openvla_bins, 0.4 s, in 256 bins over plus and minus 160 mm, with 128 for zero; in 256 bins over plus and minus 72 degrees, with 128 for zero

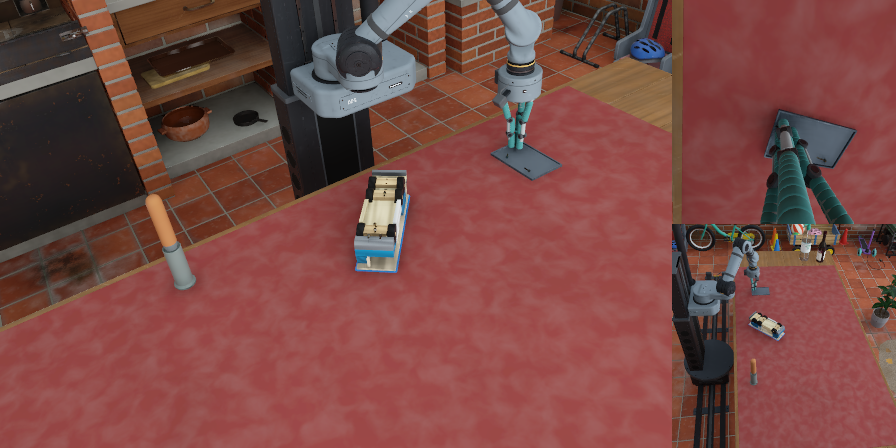R 458 -208 1572, 13 77 62, 99 -10 -8, 8. Base. Camera 906, -13 -77 -63

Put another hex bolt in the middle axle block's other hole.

126 124 129 128 128 128 18 128 128 128
